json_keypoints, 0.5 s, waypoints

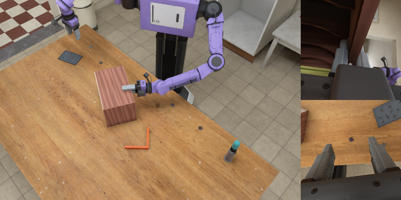R 333 -509 1087, 0 0 -100, -41 -91 0, 60. L 537 -143 938, 34 -94 1, -1 1 100, 15. Base. Camera 1398 248 2122, -57 -16 -81, -26 96 0
{"right": {"points": [332.4, -509.5, 1206.9, 349.4, -472.6, 1087.0, 316.3, -545.9, 1086.8]}, "left": {"points": [496.0, -30.2, 936.7, 537.0, -142.7, 955.8, 537.3, -143.1, 921.0]}, "base": [0.0, 0.0, 0.000]}

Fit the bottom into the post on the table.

{"right": {"points": [332.3, -509.9, 1206.6, 349.3, -473.0, 1086.8, 316.1, -546.3, 1086.5]}, "left": {"points": [495.9, -32.6, 932.2, 536.9, -145.1, 945.2, 537.2, -145.5, 925.2]}, "base": [0.1, 0.0, 0.000]}
